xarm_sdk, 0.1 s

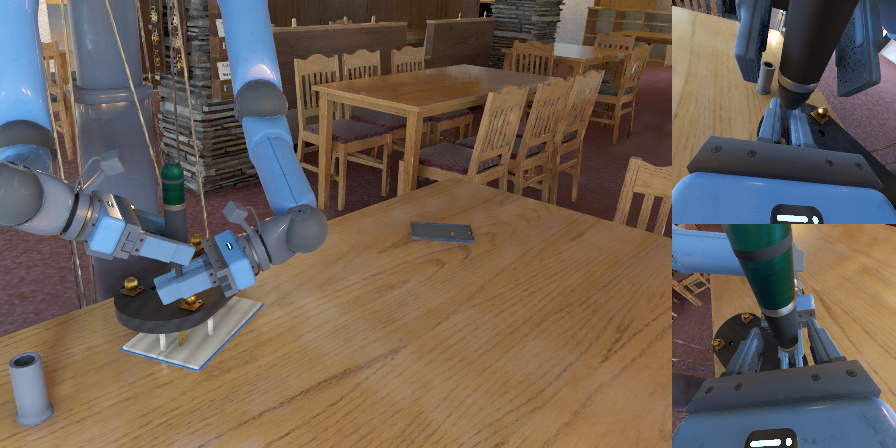R 526 -116 212, 8 88 -46, 99 -14 -9, 62. L 517 -133 138, -23 -93 -30, -97 20 11, 14. Base. Camera 1292 -403 573, -74 55 -38, 58 81 3
right.set_servo_cartesian([525.9, -115.5, 212.1, -169.1, -62.2, 72.3])
right.set_gripper_position(561)
left.set_servo_cartesian([517.4, -133.3, 137.8, 159.7, -71.1, -82.3])
left.set_gripper_position(125)
base.move(0.0, 0.0, 0.0)

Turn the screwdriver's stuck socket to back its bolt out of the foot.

right.set_servo_cartesian([526.3, -115.7, 211.9, -169.0, -62.2, 72.2])
left.set_servo_cartesian([518.4, -133.6, 138.0, 159.5, -71.1, -82.1])
left.set_gripper_position(0)
base.move(0.1, -0.1, 0.0)
